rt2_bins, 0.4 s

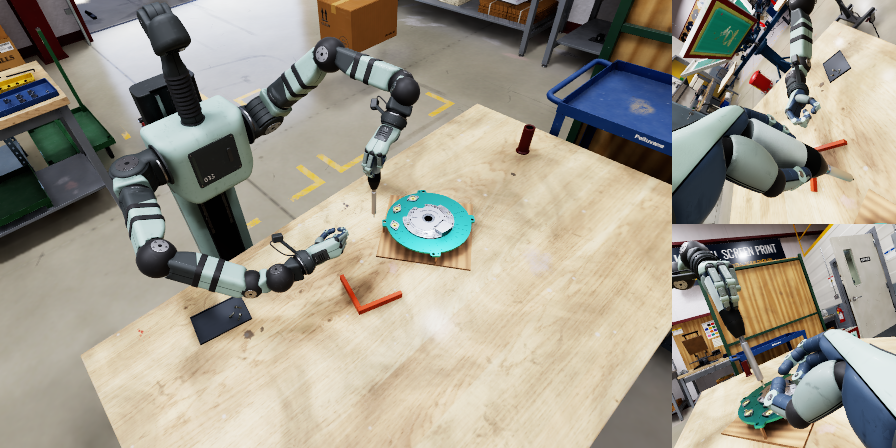R 528 118 190, -49 86 -16, 79 51 33, 0, tips 15 31 90, 16 49 91, 5 36 61, -8 33 55. L 524 258 307, 2 -10 -99, -21 97 -11, 27, tips 13 -19 105, 20 -59 105, 5 -58 105, -8 -36 47. Base. Camera 1124 -329 983, -56 41 -72, 65 75 -7

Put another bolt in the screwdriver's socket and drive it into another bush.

0 116 97 141 112 75 141 246 128 128 128 128 128 128 128 128 128 128 128 128 128 143 122 130 131 155 218 128 128 128 128 128 128 128 128 128 128 128 128 128 128 128
